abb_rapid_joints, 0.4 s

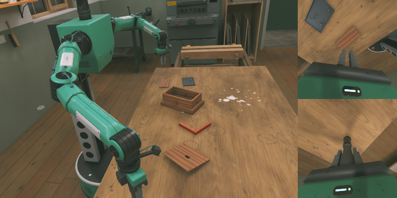R joints 74 69 -87 37 -83 77 -78, 528 -827 176, 2 1 -100, 71 -71 0, 35. L joints 69 77 -86 124 -103 79 -2, 431 377 185, 0 0 -100, -76 -64 0, 12. Torso joints 707. Base. Camera 738 -1306 801, -23 85 -48, 97 21 -10
T_ROB_R: MoveAbsJ [73.7,68.9,-87.2,37.3,-82.6,77.2,-77.8], vmax, fine, tool0;
T_ROB_R: g_MoveTo 35.5;
T_ROB_L: MoveAbsJ [69.0,77.3,-86.0,124.0,-103.1,78.8,-1.8], vmax, fine, tool0;
T_ROB_L: g_MoveTo 12.2;
Set_torso [706.5];
Set_base [0.0,0.0,0.0];

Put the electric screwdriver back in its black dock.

T_ROB_R: MoveAbsJ [72.9,68.0,-87.3,35.8,-82.4,76.9,-78.4], vmax, fine, tool0;
T_ROB_R: g_MoveTo 0.3;
T_ROB_L: MoveAbsJ [69.0,77.1,-86.0,123.9,-103.1,78.9,-1.8], vmax, fine, tool0;
Set_base [0.0,0.1,0.0];
